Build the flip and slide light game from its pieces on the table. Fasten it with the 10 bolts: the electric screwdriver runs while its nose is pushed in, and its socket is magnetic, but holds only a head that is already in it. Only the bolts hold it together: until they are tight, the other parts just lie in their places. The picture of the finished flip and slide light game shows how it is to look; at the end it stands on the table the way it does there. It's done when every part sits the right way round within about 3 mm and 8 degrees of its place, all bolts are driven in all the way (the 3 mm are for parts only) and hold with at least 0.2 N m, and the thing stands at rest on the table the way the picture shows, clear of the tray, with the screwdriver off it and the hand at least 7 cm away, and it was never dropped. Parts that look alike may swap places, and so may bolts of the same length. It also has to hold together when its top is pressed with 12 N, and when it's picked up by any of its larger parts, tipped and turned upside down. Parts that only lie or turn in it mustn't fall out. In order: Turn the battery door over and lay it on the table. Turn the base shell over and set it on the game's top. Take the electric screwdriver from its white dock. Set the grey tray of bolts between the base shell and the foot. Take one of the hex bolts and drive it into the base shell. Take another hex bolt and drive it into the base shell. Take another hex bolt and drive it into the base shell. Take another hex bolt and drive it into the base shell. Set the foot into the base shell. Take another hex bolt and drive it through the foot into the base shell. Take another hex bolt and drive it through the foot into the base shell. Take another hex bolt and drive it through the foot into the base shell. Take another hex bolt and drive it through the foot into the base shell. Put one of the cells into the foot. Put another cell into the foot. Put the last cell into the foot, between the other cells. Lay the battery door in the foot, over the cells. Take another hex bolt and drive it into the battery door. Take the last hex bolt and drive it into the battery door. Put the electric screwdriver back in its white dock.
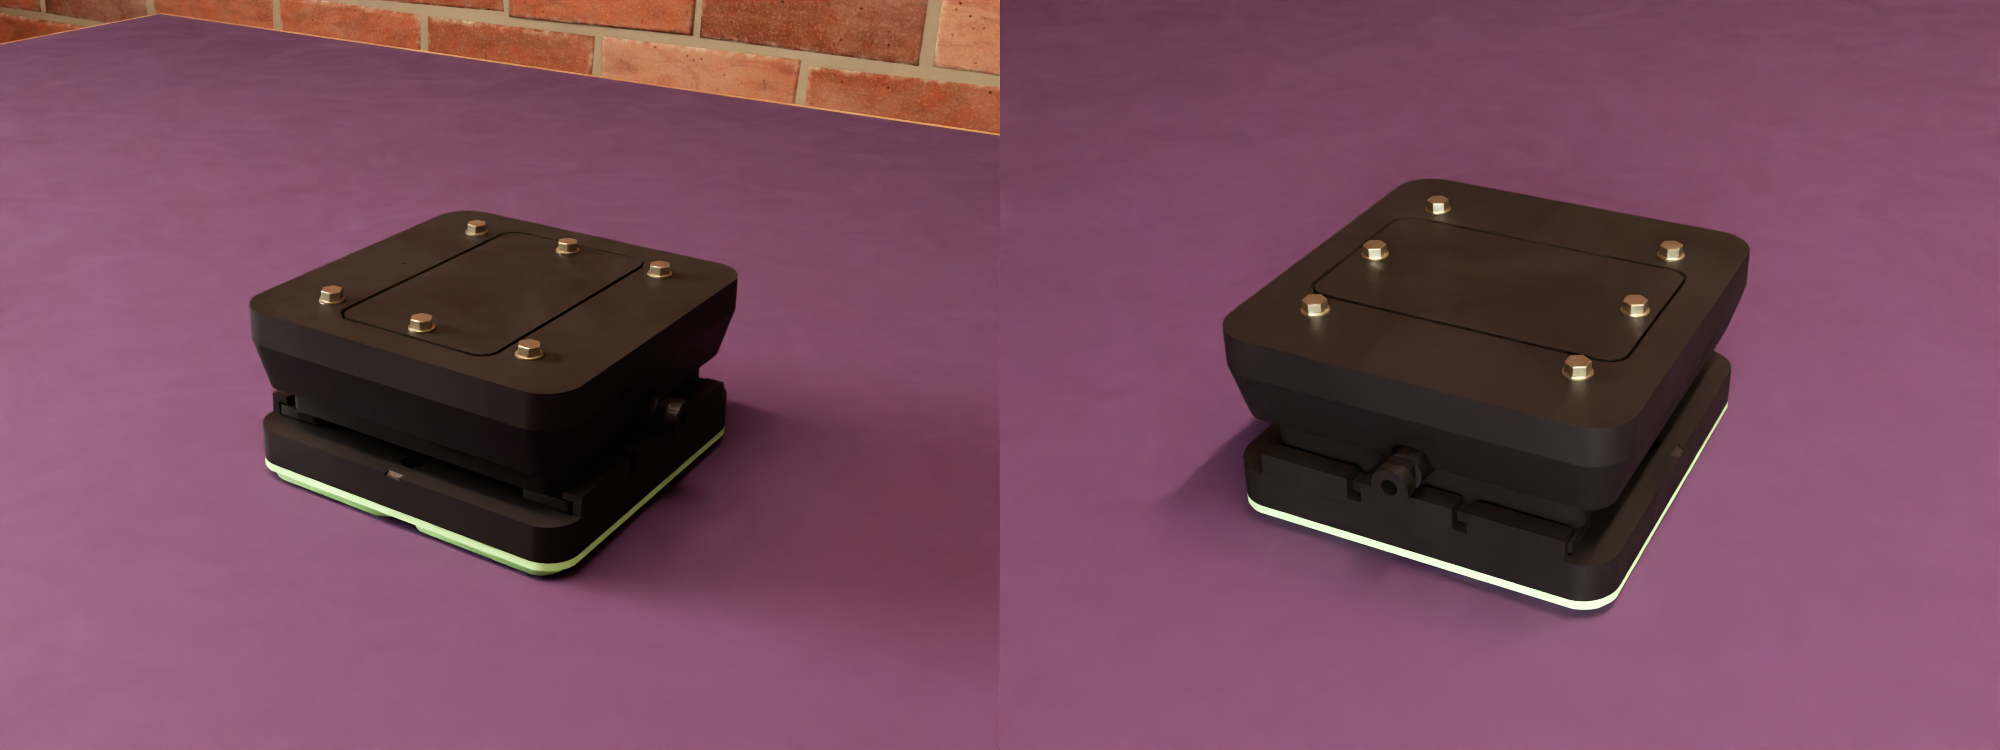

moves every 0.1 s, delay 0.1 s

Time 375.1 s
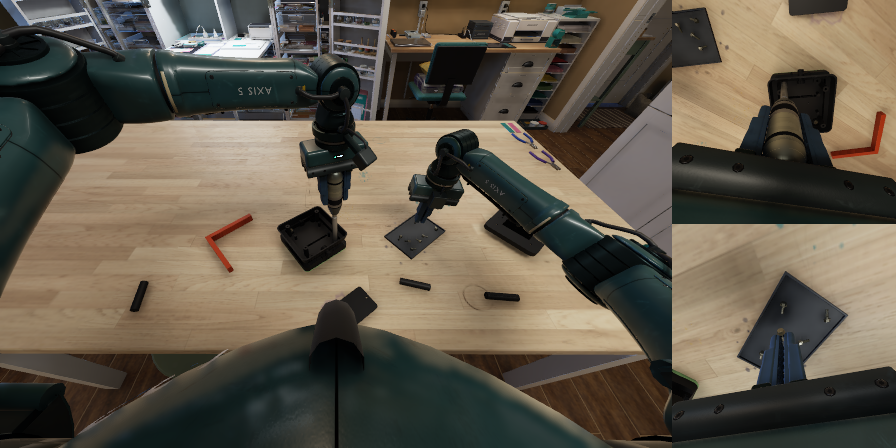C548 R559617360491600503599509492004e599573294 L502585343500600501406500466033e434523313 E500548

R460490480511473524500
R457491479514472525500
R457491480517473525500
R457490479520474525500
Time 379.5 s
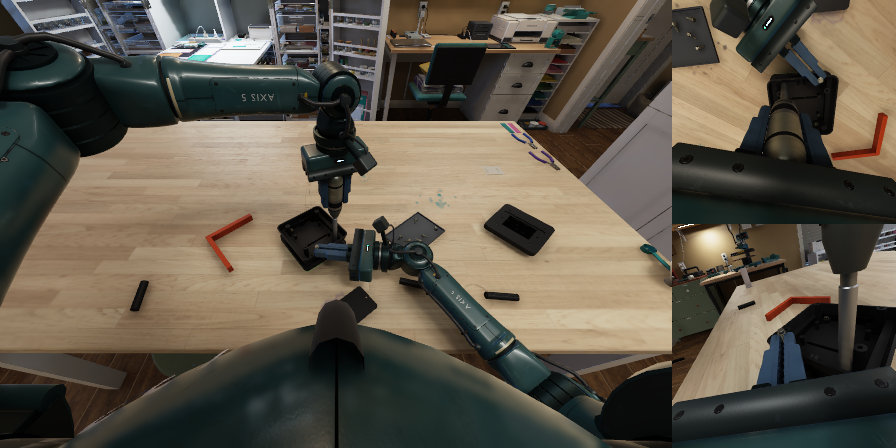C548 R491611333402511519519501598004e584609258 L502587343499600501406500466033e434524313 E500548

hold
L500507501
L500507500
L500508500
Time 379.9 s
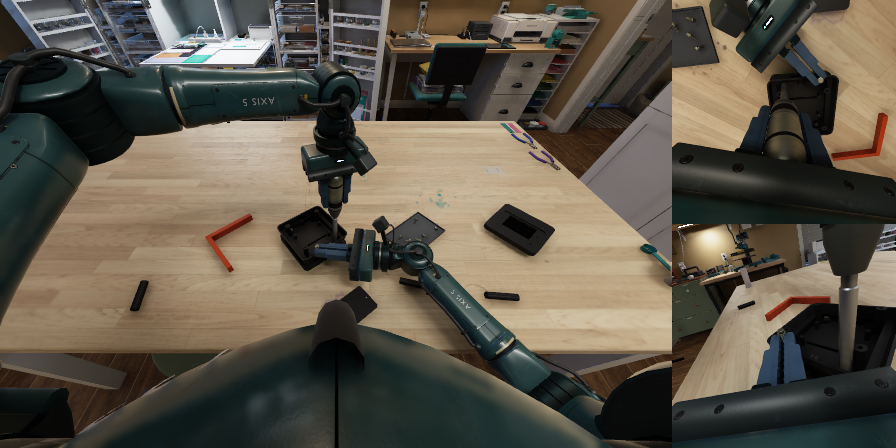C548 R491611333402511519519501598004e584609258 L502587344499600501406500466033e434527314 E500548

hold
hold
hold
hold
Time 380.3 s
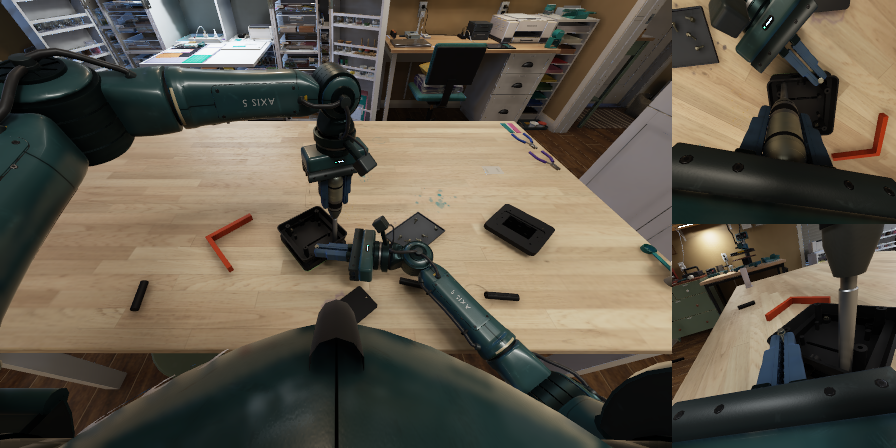C548 R491611333402511519519501598004e584609258 L502587344499600501406500466033e434527314 E500548

hold
L500508501
hold
hold
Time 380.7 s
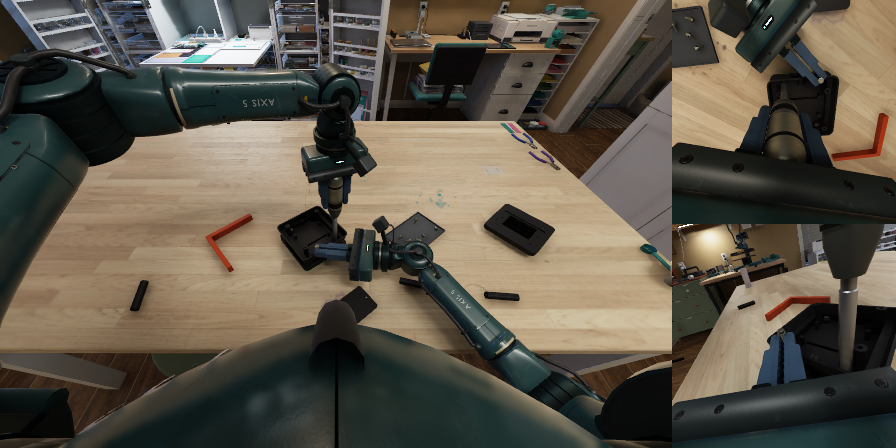C548 R491611333402511519520501598004e584609258 L502587344500600501406500466033e434527314 E500548

hold
hold
hold
hold
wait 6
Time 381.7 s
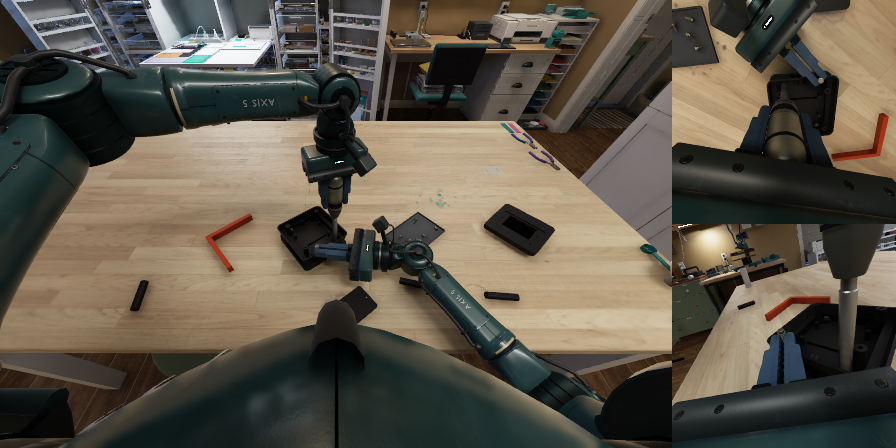C548 R491611333402511519520501598004e584609258 L502587344500600501406500466033e434527314 E500548

hold
hold
L500506500
L500505500
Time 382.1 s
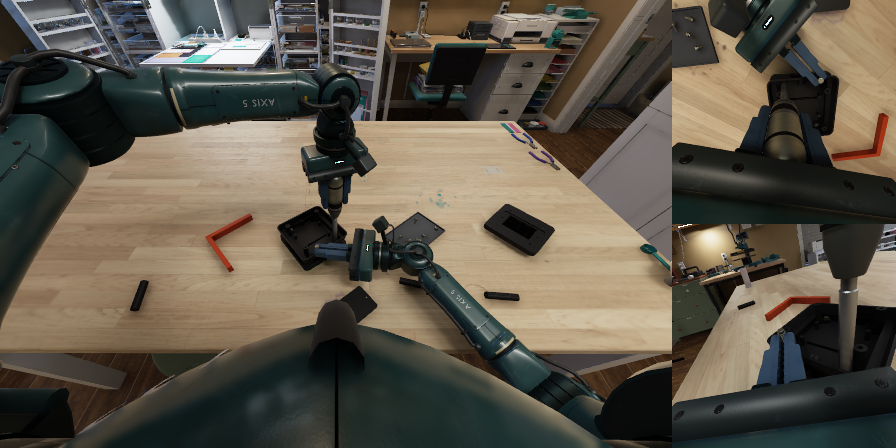C548 R491611333402511519520501598004e584609258 L502587344500600501406500466033e434527314 E500548

L500501501
L499496501
L499487500
L499477500
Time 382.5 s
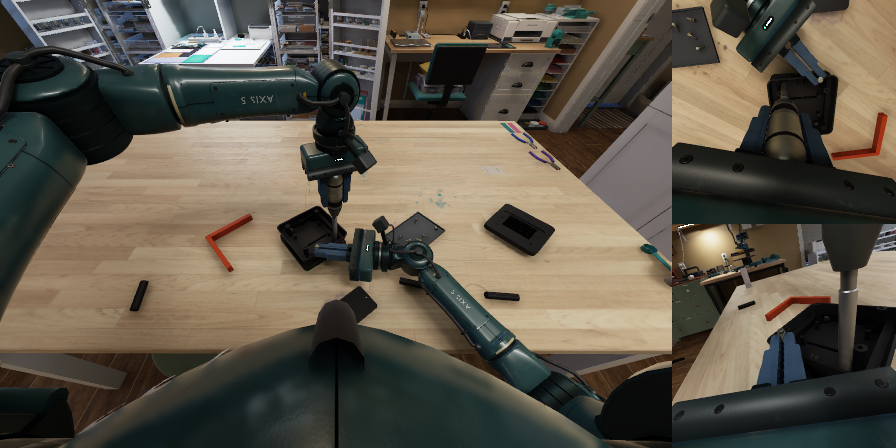C548 R491611333402511519519501598004e584609258 L501586343500600501406500466033e434526313 E500548

L499468499
L499467499
L495472494
L490476488
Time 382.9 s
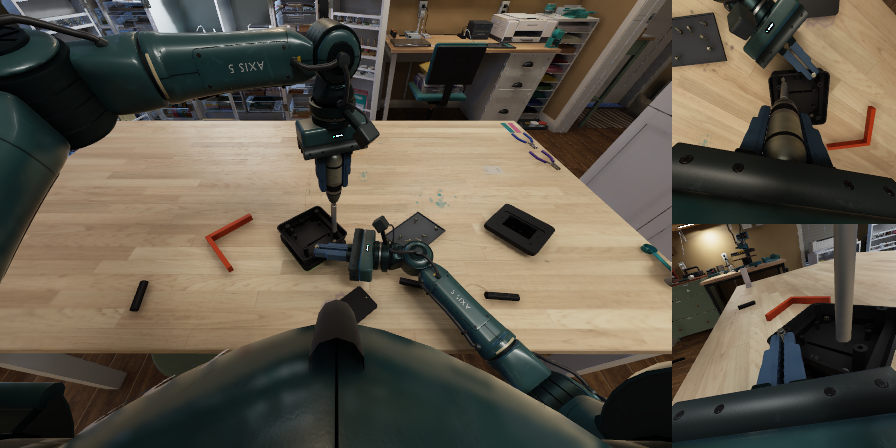C548 R491611333402511519519501598004e584609258 L501573343500600501406500466033e433521312 E500548

L484484481
L481492478
L482500479
L486504484
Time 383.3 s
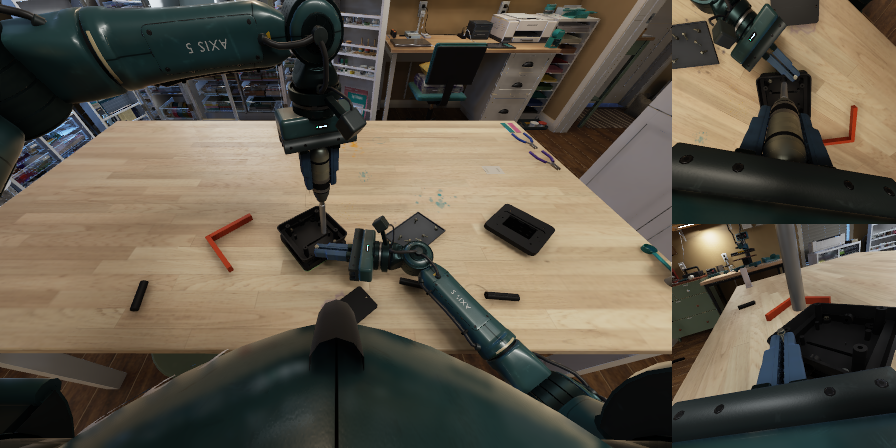C548 R491611333402511519519501598004e584609258 L494568335500600501406501467033e426518310 E500548

L493505491e491499497
L497505497
hold
hold
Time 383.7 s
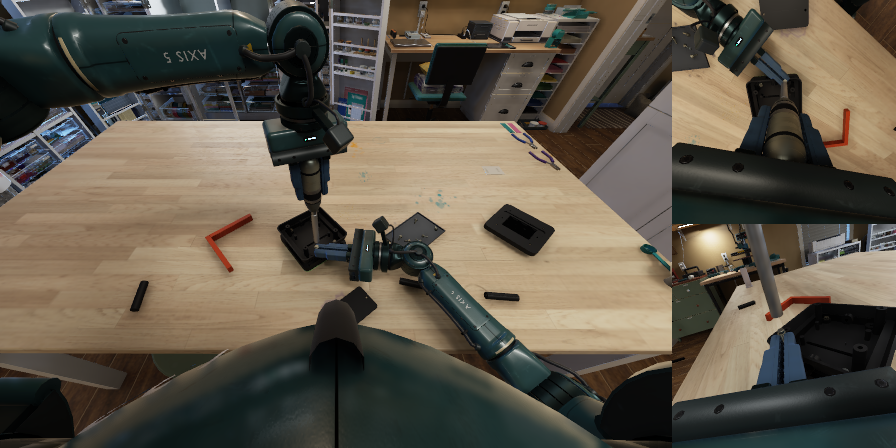C548 R491611333402511519519501598004e584609258 L492570331500600501406500466033e421518308 E500548

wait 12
L500500500
L500501500
L500503500
L499505500
L499508500
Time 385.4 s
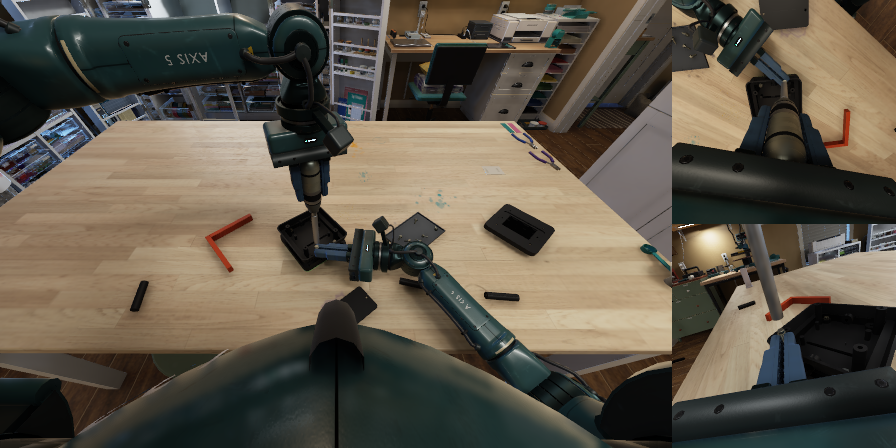C548 R491611333402511519519501598004e584609258 L492571331500600501406500466033e421518309 E500548

L499508501
R500506500 L500508501
L500506500
L500506500
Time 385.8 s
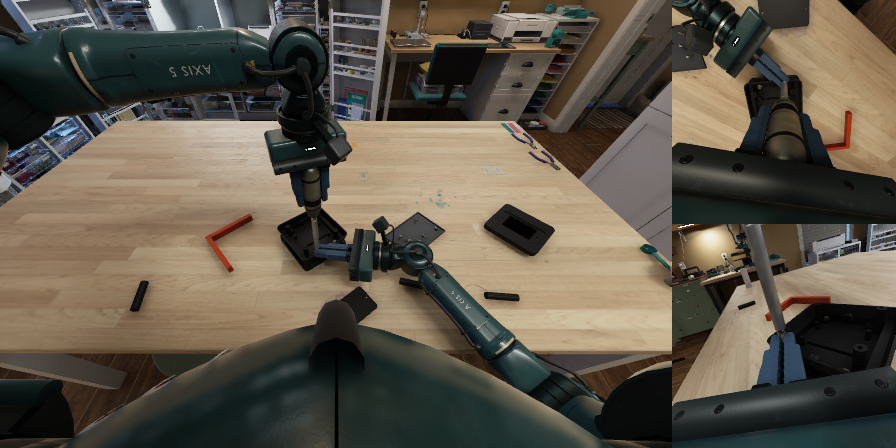C548 R491611333402511519519501598004e584609258 L492574331500600501406500466033e420520309 E500548

R500506500499500498509 L500506501
L500507501
L500506501
hold
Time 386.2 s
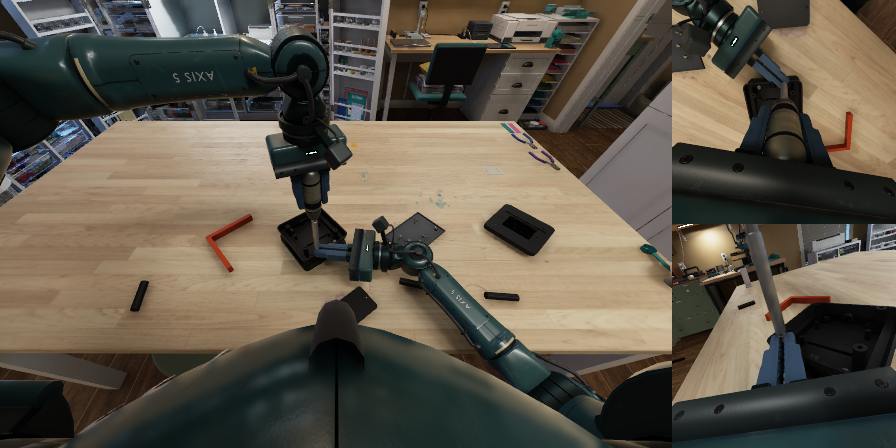C548 R491611333402511519519501598004e584609258 L492576331500600501406500466033e421521309 E500548

hold
L500503500
hold
hold
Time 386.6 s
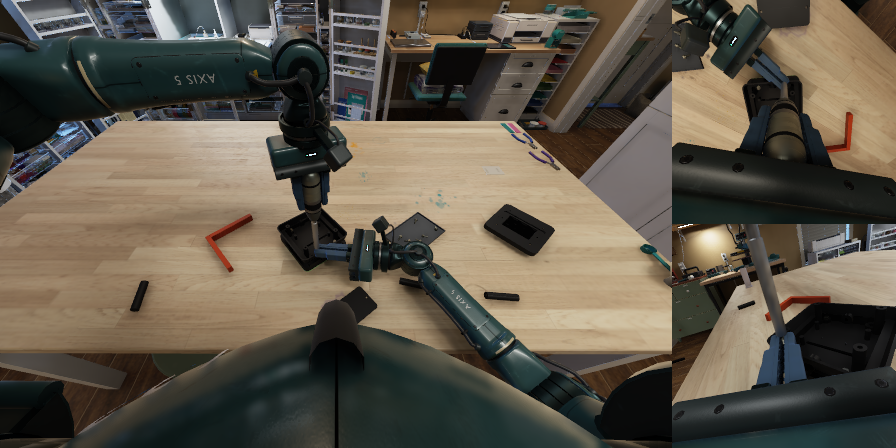C548 R491611333402511519519501598004e584609258 L491576331500600501406500466033e421521309 E500548

hold
hold
hold
hold
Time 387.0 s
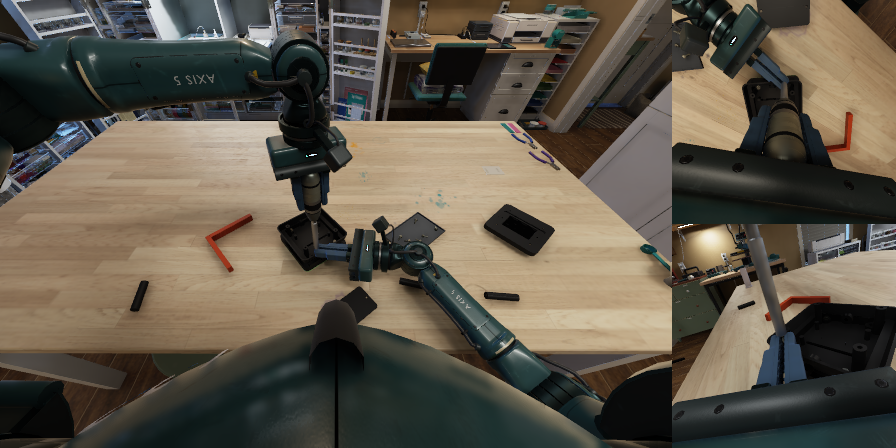C548 R491611333402511519520501598004e584609258 L491576331499600501406500466033e421521309 E500548

hold
hold
hold
hold
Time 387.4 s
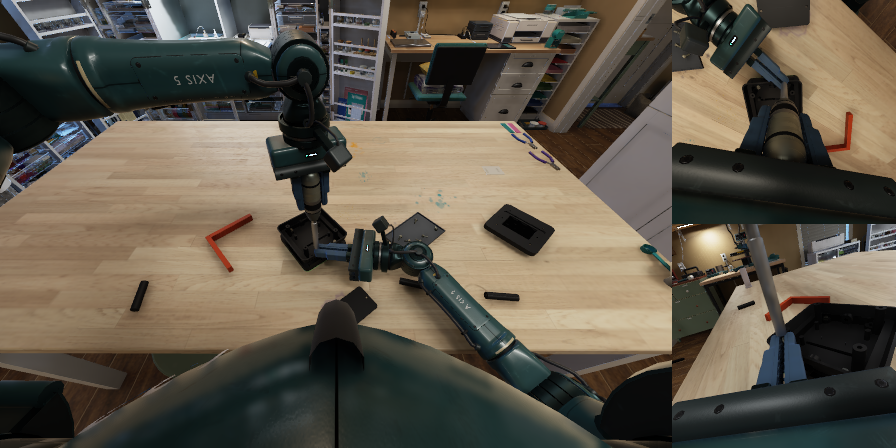C548 R491611333403511519520501598004e584609258 L491576331499600501406500466033e420521309 E500548

L501503500
hold
hold
hold
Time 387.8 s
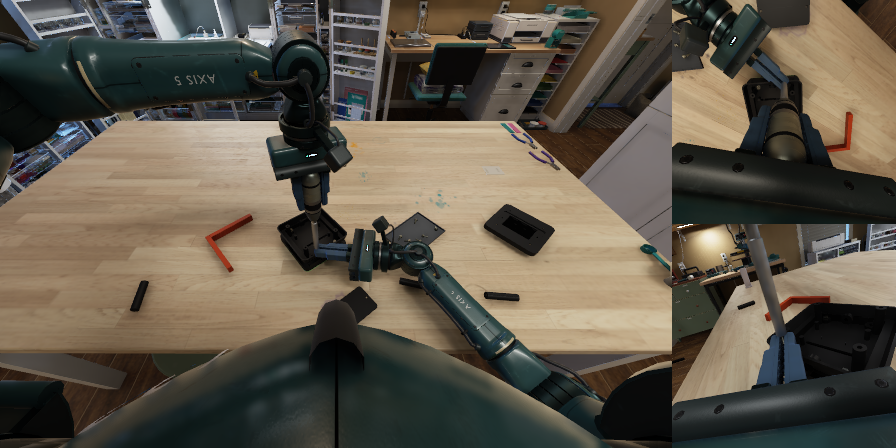C548 R491611333402511519520501598004e584609258 L491576331499600501406500466033e421521309 E500548

hold
hold
hold
hold
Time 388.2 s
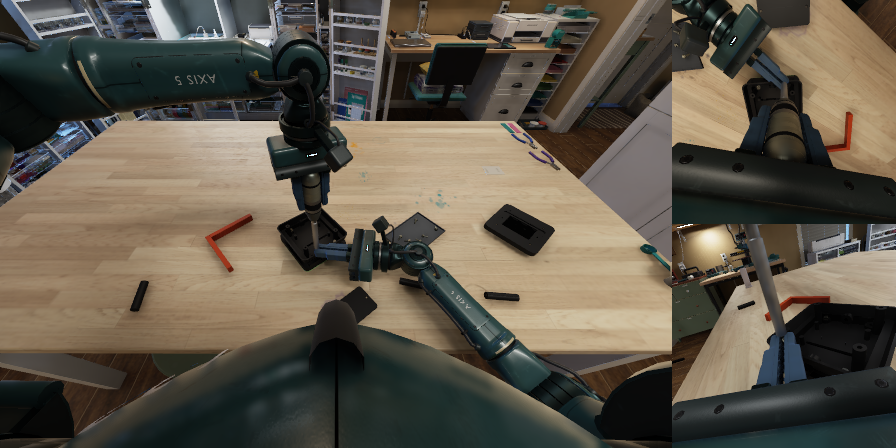C548 R491611333402511519520501598004e584609258 L491576331499600501406500466033e421521309 E500548

hold
hold
hold
hold
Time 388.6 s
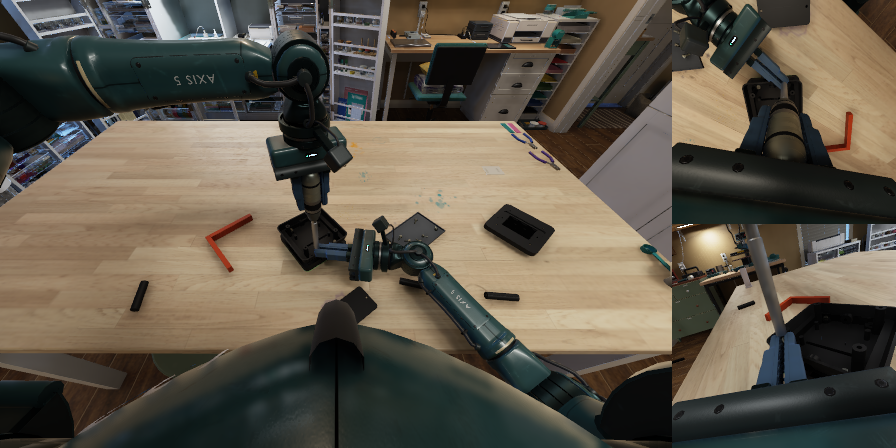C548 R491611333403511519520501598004e584609258 L491576331499600501406500466033e421521309 E500548

hold
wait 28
R500506499500500498490
hold
R500505499 L501502501
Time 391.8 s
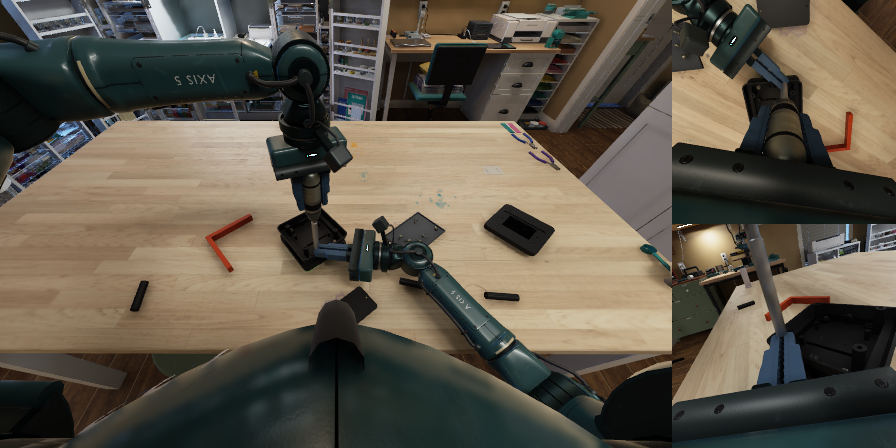C548 R491611333403511520520501598003e584609258 L491576331499600501406500466033e421521309 E500548

R501503499 L501501501
R501502499 L501500501
R500500499 L501500500
R500500499499499499514 L501500500
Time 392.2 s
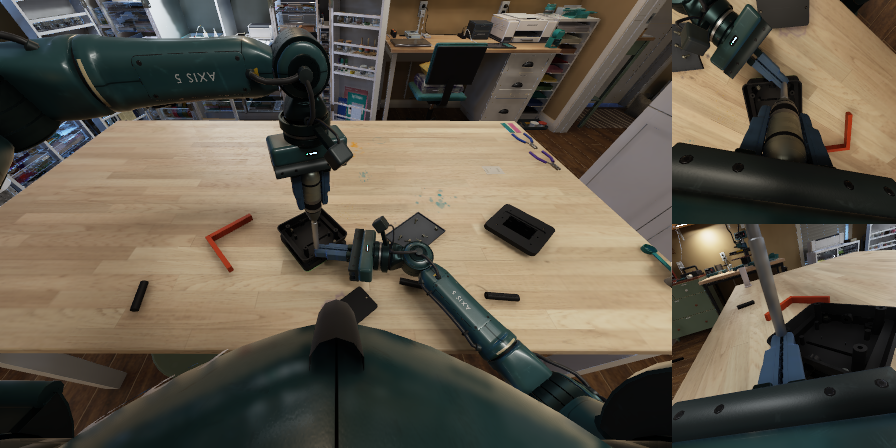C548 R491611333403512520520501598002e585609257 L492576331499600500406500466033e421521309 E500548

R500499499500499499512 L501500500
L501500499
R500499500500500500500
hold
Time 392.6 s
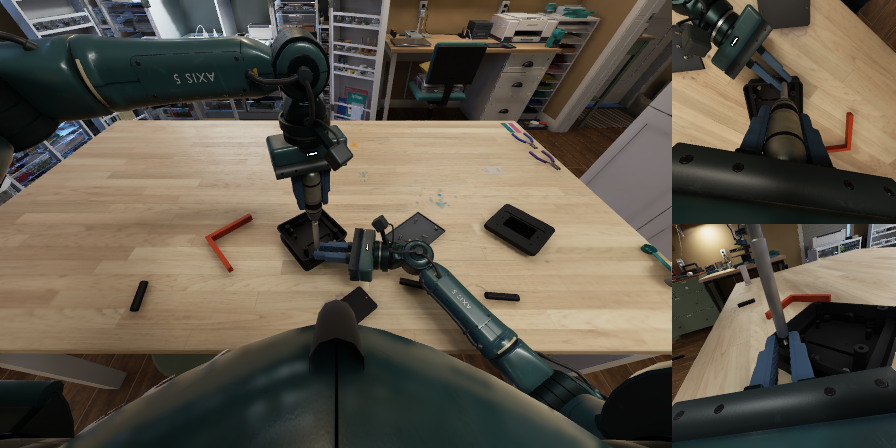C548 R491611332403513519519501598014e585608258 L492576331500600501406500466033e421521309 E500548

L500498500
L500497500
R500500501 L500493500
R502499501 L500489502
R507496499 L498486507
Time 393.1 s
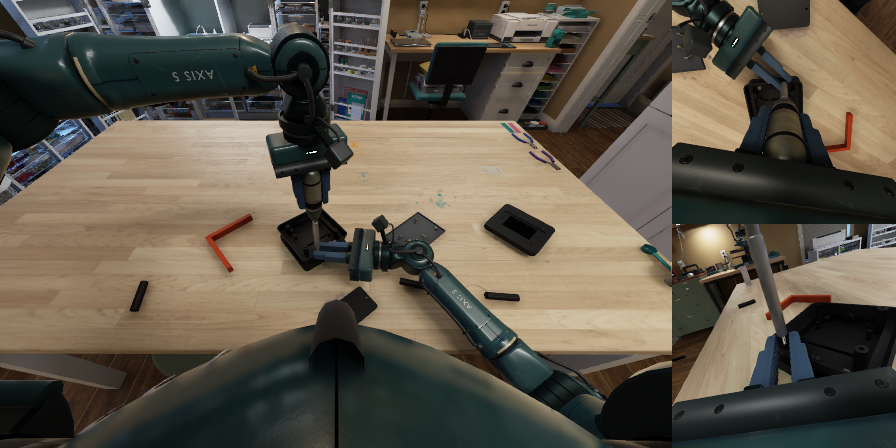C548 R491611333403512519519501598014e585608258 L492575331500600501406500466033e421520309 E500548

R513492498 L497486514
R521490497497501499500 L495490523
R528490499493501496496e522491497 L494494531
R531493505486503493500 L494499537
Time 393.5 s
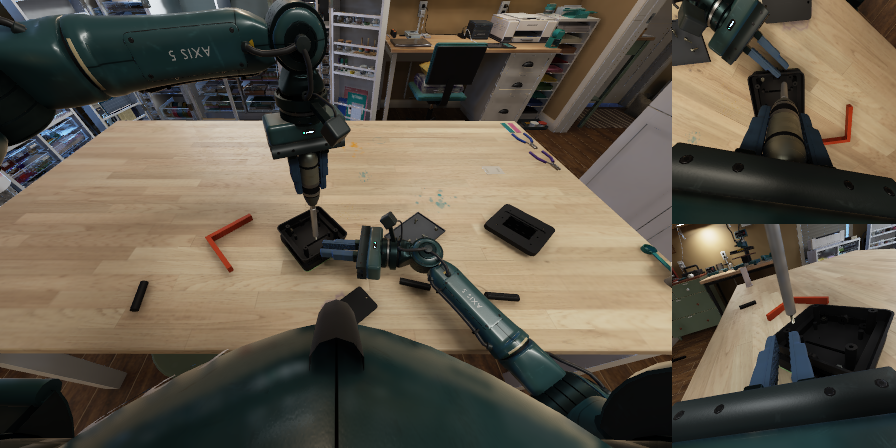C548 R496608332403513519520503598014e590607257 L491569336500600501406500466033e422519309 E500548

R532496512479505489500 L495501541
R531500517474507486500 L494503540
R529502519471509484500 L494503535
R530504520469513483500 L494505530
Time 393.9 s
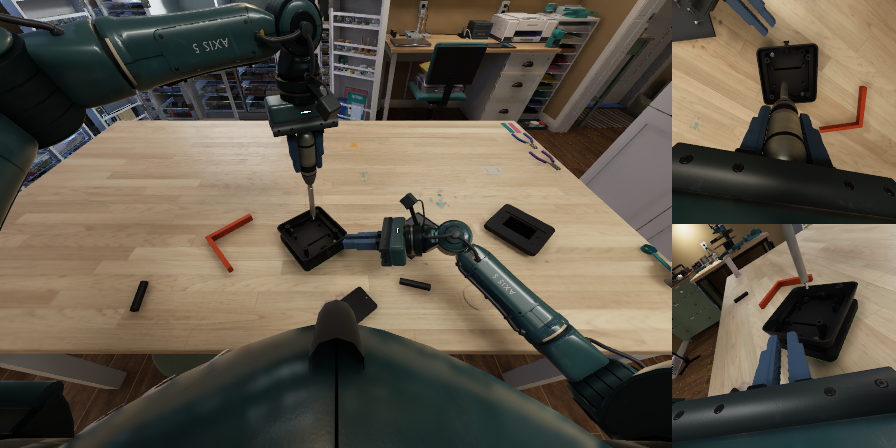C548 R509606336407532519528525593010e601599261 L488570352500600500406500466033e427521311 E500548

R531505520468516482500 L495507525
R534505521469518481500 L497508516
R534503521470520481500 L499507508
R534502521472523480500
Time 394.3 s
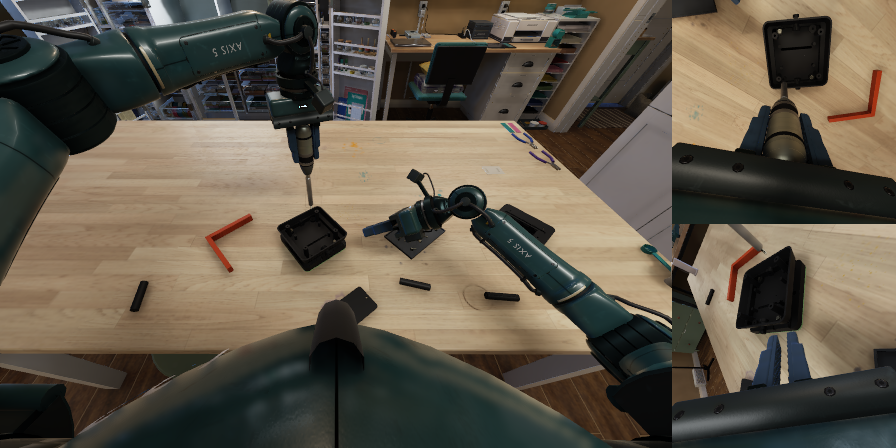C548 R523609344423562516555551566010e607588273 L486573363500600501406500466033e432523312 E500548

R533502520475525480500
R533502519478525481500 L500499500
R533503519481526481500
R534503520483528479500
